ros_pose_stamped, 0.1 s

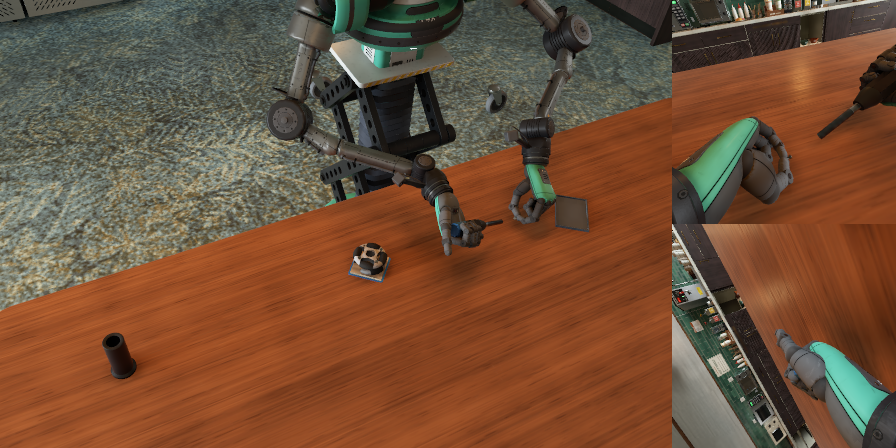R 581 -126 902, 86 28 41, 49 -34 -80, 0, tips 65 95 80, 22 43 76, 5 42 75, -11 39 72, -29 50 76. L 496 63 782, 4 -48 -88, -100 -5 -2, 0, tips 17 -40 106, 19 -51 108, 6 -45 63, -10 -43 56, -22 -42 51. Base. Camera 1253 -804 1810, -63 32 -70, 44 90 2
right_pose: {position: {x: 0.5810, y: -0.1264, z: 0.9023}, orientation: {x: -0.502, y: 0.200, z: -0.646, w: 0.539}}
right_gripper: {position: 0.0000}
right_thumb: {thumb_x: 0.0650, thumb_y: 0.0952, thumb_z: 0.0797}
right_index: {index_x: 0.0219, index_y: 0.0428, index_z: 0.0757}
right_middle: {middle_x: 0.0051, middle_y: 0.0417, middle_z: 0.0748}
right_ring: {ring_x: -0.0115, ring_y: 0.0387, ring_z: 0.0723}
right_little: {little_x: -0.0291, little_y: 0.0503, little_z: 0.0763}
left_pose: {position: {x: 0.4957, y: 0.0631, z: 0.7819}, orientation: {x: 0.699, y: -0.671, z: 0.187, w: 0.163}}
left_gripper: {position: 0.0000}
left_thumb: {thumb_x: 0.0175, thumb_y: -0.0395, thumb_z: 0.1060}
left_index: {index_x: 0.0193, index_y: -0.0514, index_z: 0.1078}
left_middle: {middle_x: 0.0065, middle_y: -0.0450, middle_z: 0.0627}
left_ring: {ring_x: -0.0099, ring_y: -0.0429, ring_z: 0.0561}
left_little: {little_x: -0.0220, little_y: -0.0416, little_z: 0.0509}
base: {forward: 0.0000, left: 0.0000, turn_left: 0.000}

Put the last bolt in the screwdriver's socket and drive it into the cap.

right_pose: {position: {x: 0.5810, y: -0.1264, z: 0.9027}, orientation: {x: -0.503, y: 0.202, z: -0.644, w: 0.539}}
right_thumb: {thumb_x: 0.0640, thumb_y: 0.0957, thumb_z: 0.0796}
right_index: {index_x: 0.0220, index_y: 0.0430, index_z: 0.0728}
right_middle: {middle_x: 0.0051, middle_y: 0.0427, middle_z: 0.0708}
right_ring: {ring_x: -0.0118, ring_y: 0.0404, ring_z: 0.0699}
right_little: {little_x: -0.0290, little_y: 0.0505, little_z: 0.0755}
left_pose: {position: {x: 0.4972, y: 0.0356, z: 0.7851}, orientation: {x: 0.742, y: -0.609, z: 0.217, w: 0.180}}
left_thumb: {thumb_x: 0.0185, thumb_y: -0.0484, thumb_z: 0.1009}
left_index: {index_x: 0.0211, index_y: -0.0426, index_z: 0.1018}
left_middle: {middle_x: 0.0064, middle_y: -0.0452, middle_z: 0.0633}
left_ring: {ring_x: -0.0099, ring_y: -0.0431, ring_z: 0.0558}
left_little: {little_x: -0.0215, little_y: -0.0418, little_z: 0.0514}
